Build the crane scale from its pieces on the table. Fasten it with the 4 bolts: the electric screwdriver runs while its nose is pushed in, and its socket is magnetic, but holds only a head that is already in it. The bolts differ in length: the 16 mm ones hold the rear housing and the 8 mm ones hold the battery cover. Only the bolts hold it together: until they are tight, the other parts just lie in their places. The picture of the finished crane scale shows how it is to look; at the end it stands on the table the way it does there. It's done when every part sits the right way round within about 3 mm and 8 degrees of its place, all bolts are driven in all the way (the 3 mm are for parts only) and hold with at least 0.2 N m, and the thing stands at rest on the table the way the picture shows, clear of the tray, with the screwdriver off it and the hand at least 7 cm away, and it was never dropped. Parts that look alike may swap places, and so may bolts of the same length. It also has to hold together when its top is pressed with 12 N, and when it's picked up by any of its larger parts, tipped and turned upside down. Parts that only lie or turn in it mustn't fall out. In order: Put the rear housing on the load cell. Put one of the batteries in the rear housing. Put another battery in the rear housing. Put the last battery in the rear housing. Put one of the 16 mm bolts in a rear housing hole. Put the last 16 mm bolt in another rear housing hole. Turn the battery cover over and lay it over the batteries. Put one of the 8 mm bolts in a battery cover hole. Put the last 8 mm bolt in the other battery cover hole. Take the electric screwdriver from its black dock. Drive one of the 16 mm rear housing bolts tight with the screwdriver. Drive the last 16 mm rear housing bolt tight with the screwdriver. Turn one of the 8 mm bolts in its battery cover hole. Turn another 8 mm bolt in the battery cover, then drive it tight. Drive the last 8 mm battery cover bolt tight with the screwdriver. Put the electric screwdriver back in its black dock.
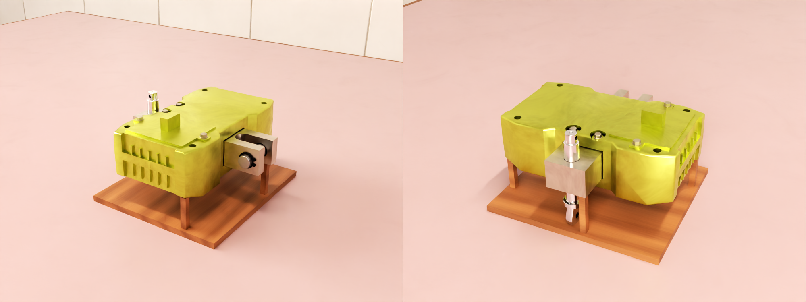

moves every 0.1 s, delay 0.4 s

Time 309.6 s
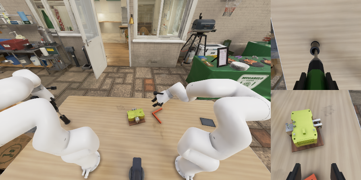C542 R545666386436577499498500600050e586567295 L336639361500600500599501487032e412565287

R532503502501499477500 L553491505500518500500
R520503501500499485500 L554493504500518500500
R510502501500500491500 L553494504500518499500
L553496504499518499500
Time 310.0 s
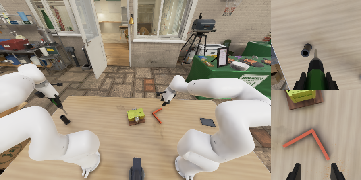C542 R567666388481598499499501600050e583566290 L350631363499600501595501470032e415565279

L553497503500518500500
L552496502500518500500
L551498502500517500500
L552499503500518500500
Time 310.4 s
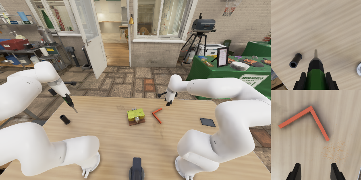C542 R575666388500600500499500600050e583566290 L373629364500600501584501445032e418567269

L552500503500518500500
L551499502500517499500
L552499502500518499500
L551499503500517500500
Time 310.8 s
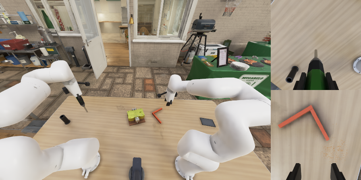C542 R575666388500600500499500600050e583566290 L396628366499600501566502425032e418569262

L554499502500518500500
L554499501500518500500
L553499500500518500500
L552500500500518500500
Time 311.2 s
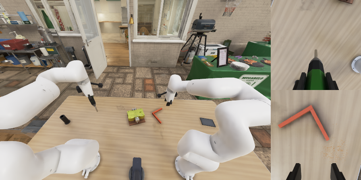C542 R575667388500600500499500600050e583566290 L417628367500600501545501410032e417569260

L552501500500517500500
L554501499500517500500
L554503498500518500500
L552504500500518499500
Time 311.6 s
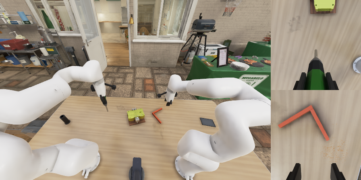C542 R575667388500600499499501600050e583566290 L441629367499600501519501402032e415568262

L554506499500518499500
L552507499500517500500
L552507499501518500500
L548509498500517500500
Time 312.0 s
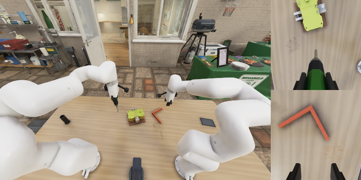C542 R575667388500600500499500600050e583566290 L463630367500600501493501400032e416567269

L540509497500514500500
L530510498500510500500
L518509499501506499500
L509506500500503499500
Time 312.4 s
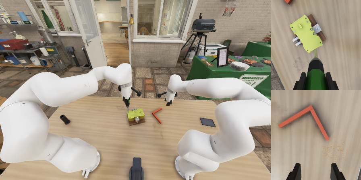C542 R575667388500600500499500600050e583566290 L486633366500600501467501406032e420565280

L502503500500501500500
hold
hold
hold
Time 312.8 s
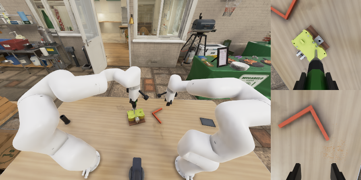C542 R575667388500600500499500600050e583566290 L497638365500600502454501411032e424565287

L500499500
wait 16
L500499499
L501501498
L503503496
L504504495
L504505495
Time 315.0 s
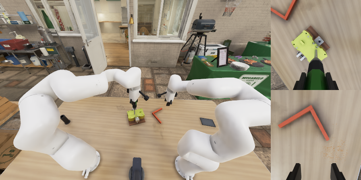C542 R575667388500600500499500600050e583566290 L498638365500600501454501411032e425565287

L503505496
L501505497
L500504498
L499504499
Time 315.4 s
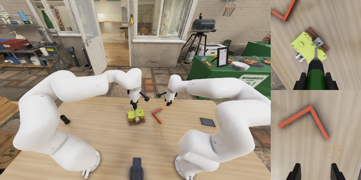C542 R575667388500600500499500600050e583566290 L499640364500600501454501411032e425565287

L498505499
L497507498
L497507498
L498507498
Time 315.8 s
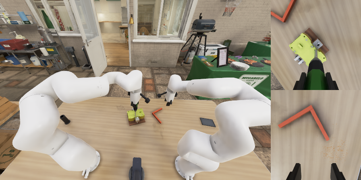C542 R575667388500600500499500600050e583566290 L499642363500600502454501411032e425565287

L498507499
hold
hold
hold
